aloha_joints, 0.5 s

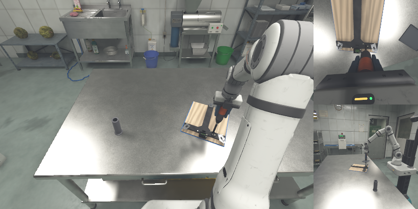R joints 20 22 109 0 49 -4, 521 -164 182, 0 0 -100, -27 -96 0, 36. Torso joints 455. Base. Head 0 43. Camera 6 151 731, 73 1 -69, 1 -100 0
[0.342, 0.389, 1.903, -0.002, 0.851, -0.070, 0.32, 0.455, 0.000, 0.000, 0.000, 0.008, 0.756]

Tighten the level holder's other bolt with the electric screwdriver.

[0.344, 0.382, 1.915, -0.003, 0.847, -0.071, 0.00, 0.455, 0.000, 0.000, 0.000, 0.009, 0.756]
